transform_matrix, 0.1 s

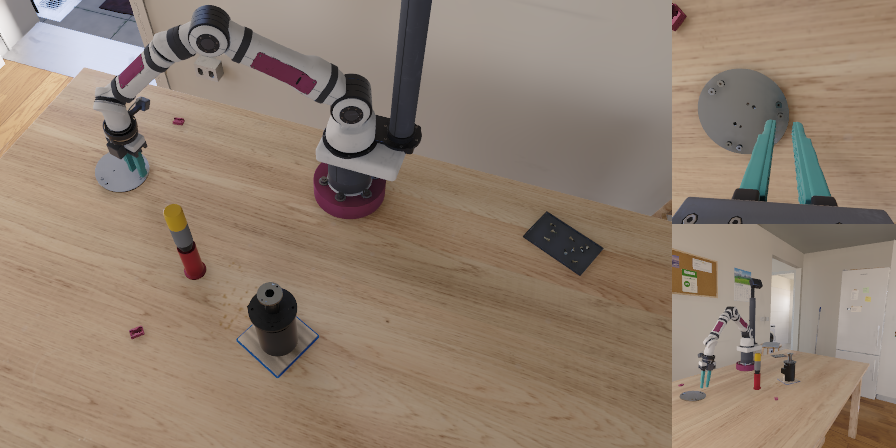R 147 -478 51, -8 -11 -99, 16 98 -13, 19. Camera 844 283 1118, -54 -20 -82, -34 94 -1
matrix: -0.984 0.157 -0.085 0.147 0.166 0.979 -0.114 -0.478 0.065 -0.126 -0.990 0.051; gripper: 0.019

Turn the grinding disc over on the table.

matrix: -0.997 0.000 -0.082 0.140 0.011 0.991 -0.133 -0.482 0.081 -0.133 -0.988 0.047
